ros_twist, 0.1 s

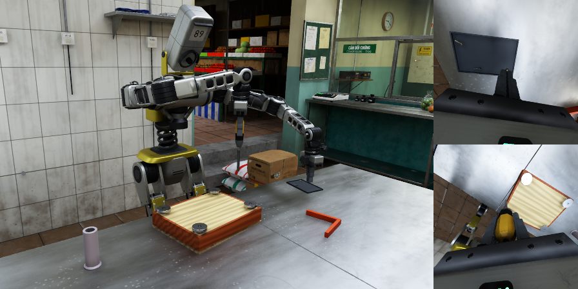R 422 24 315, 0 0 -100, 71 -70 -1, 31. L 482 415 57, 1 1 -100, 95 -32 0, 2. Base. Camera 1338 -854 587, -74 62 -25, 64 77 2

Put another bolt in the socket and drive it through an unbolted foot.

right_twist: {linear: {x: 0.000, y: 0.000, z: 0.000}, angular: {x: 0.00, y: 0.00, z: 0.00}}
right_gripper: {position: 0.000}
left_twist: {linear: {x: -0.015, y: -0.106, z: 0.022}, angular: {x: 0.08, y: -0.08, z: -1.32}}
left_gripper: {position: 0.000}
cmd_vel: {linear: {x: 0.000, y: 0.000}, angular: {z: 0.00}}
